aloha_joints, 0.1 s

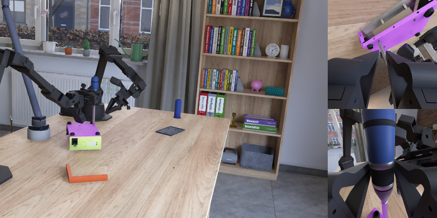R joints 73 20 108 1 -44 -1, 234 101 982, 30 95 10, 95 -30 0, 34. L joints 38 24 87 45 91 28, 285 111 897, -65 -38 -66, 12 -91 41, 13. Camera 897 -1465 1298, -21 95 -22, 97 23 7
[0.666, 0.417, 1.522, 0.779, 1.596, 0.483, 0.19, 1.278, 0.353, 1.891, 0.017, -0.775, -0.013, 0.51]

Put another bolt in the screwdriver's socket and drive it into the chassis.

[0.666, 0.417, 1.522, 0.779, 1.596, 0.483, 0.19, 1.278, 0.353, 1.891, 0.017, -0.775, -0.013, 0.45]
